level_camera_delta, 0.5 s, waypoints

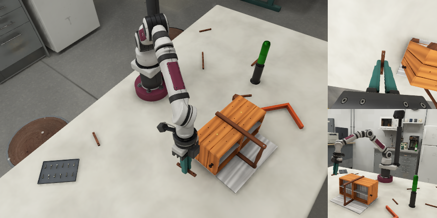R 28 771 372, 3 99 -14, 65 9 75, 9. Camera 921, -5 78 63, 100 6 0

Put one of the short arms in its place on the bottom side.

R580450560504448505496
